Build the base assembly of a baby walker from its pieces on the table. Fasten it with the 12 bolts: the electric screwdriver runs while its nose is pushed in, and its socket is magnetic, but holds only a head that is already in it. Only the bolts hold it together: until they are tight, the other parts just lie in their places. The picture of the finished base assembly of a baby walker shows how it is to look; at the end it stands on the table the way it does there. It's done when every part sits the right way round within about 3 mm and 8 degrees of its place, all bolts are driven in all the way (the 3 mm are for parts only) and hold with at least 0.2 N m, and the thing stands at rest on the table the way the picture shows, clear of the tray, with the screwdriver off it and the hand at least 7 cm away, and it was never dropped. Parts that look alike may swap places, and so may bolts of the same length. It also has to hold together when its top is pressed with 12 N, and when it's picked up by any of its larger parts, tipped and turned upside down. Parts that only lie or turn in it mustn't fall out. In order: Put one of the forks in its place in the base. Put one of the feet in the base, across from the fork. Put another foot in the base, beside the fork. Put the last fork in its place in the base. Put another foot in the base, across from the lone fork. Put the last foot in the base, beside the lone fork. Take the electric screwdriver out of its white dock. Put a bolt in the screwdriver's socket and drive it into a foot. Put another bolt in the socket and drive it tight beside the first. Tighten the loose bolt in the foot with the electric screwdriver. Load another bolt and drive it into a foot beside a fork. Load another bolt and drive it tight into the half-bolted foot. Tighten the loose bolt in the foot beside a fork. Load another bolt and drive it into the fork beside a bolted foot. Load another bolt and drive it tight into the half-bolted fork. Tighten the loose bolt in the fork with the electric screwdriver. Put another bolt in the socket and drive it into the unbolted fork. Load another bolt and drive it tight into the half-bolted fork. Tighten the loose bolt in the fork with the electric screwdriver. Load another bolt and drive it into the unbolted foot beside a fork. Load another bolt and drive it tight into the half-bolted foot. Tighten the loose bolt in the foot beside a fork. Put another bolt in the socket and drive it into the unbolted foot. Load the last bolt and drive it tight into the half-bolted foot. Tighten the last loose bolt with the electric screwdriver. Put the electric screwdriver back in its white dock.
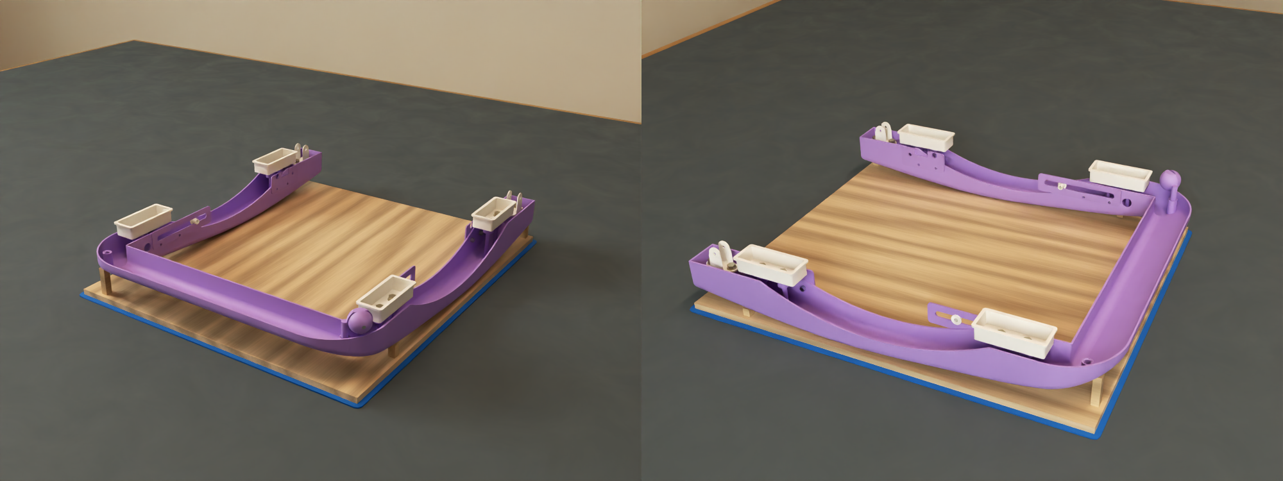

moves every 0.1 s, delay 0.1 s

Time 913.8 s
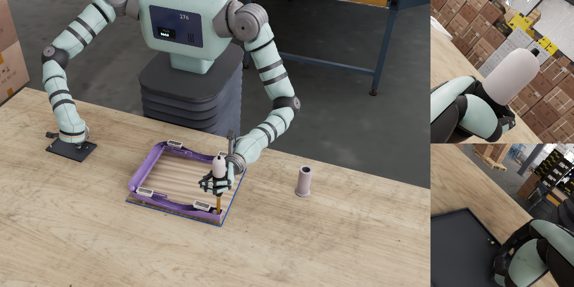C540 R384780584484598512519491598000t515532590i516543591m505537555e367713618 L494737492409498460460497591000t513469602i517464603m504465601e561744594

R500496500
L501500501
hold
R500499501 L500499501500500500500
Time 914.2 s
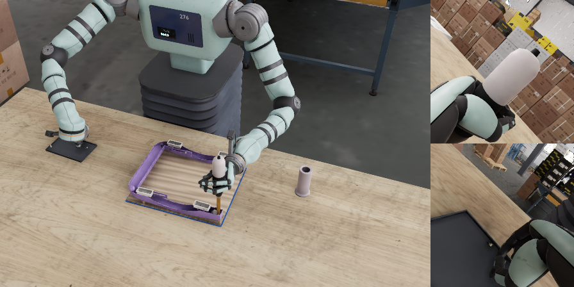C540 R384779584484598512519491598000t515532590i516543591m505537555e366712618 L494737492408498460460497592000t513469602i517464603m504465601e562744594

L500497501
L500497501
hold
hold
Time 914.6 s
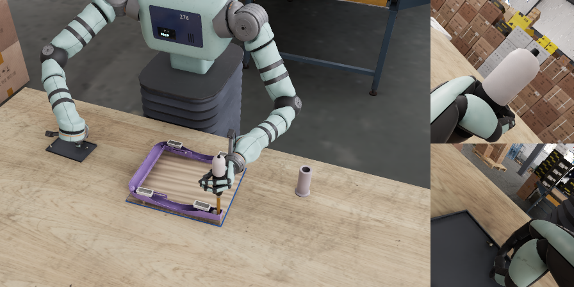C540 R384779584484598512519491598000t515532590i516543591m505537555e366712618 L494736492408499460460497592000t513469602i517464603m504465601e562743593

L500499501500500500500
hold
hold
hold
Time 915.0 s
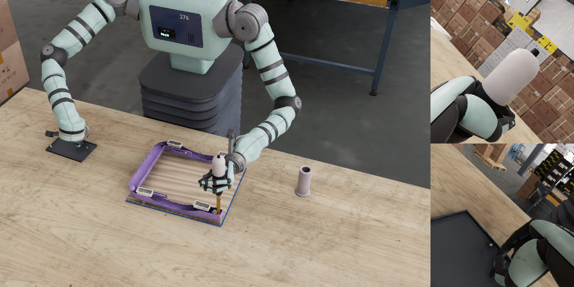C540 R384779584484598512519491598000t515532590i516543591m505537555e366712618 L494736492408499460460497592000t513469602i517464603m504465601e562743593

hold
Ri500497499
hold
hold
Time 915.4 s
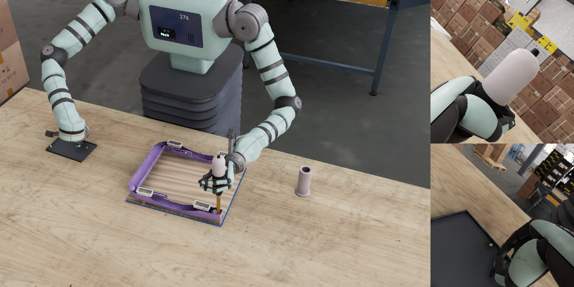C540 R384779584484598512519491598000t515532590i516543591m505537555e366712618 L494736492408499460460497592000t513469602i517464603m504465601e562743593

hold
hold
hold
hold
